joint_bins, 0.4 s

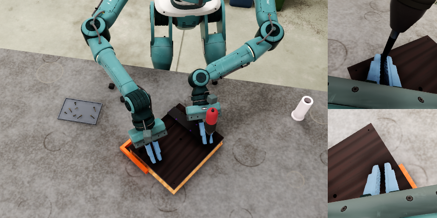R joints 79 33 -85 61 -103 50 9, 700 -217 826, 54 21 -81, 36 -93 0, 11. L joints 74 1 -90 67 -164 70 84, 656 -39 835, 85 6 -52, 5 -100 -3, 10. Torso joints 297. Base. Camera 1154 -239 1830, -54 6 -84, 10 100 0

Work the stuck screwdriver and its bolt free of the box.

127 127 128 125 129 127 126 25 128 128 128 127 128 128 128 1 128 128 128 128
